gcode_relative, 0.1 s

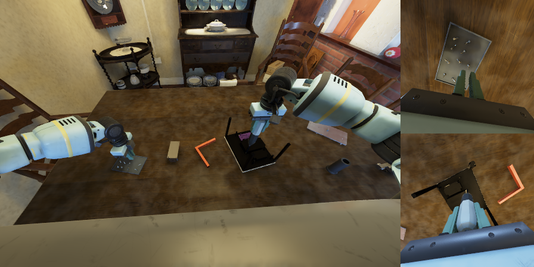R 503 -268 214, 0 0 -100, 0 100 0, 33. L 513 319 42, -1 0 -100, 100 -8 -1, 10. Base. Camera 145 -5 629, 64 -4 -77, -6 -100 0

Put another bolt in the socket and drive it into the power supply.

T1 G91 G1 X0.1 Y-0.2 Z-1.3 A0.0 B0.0 C0.0 S22.3
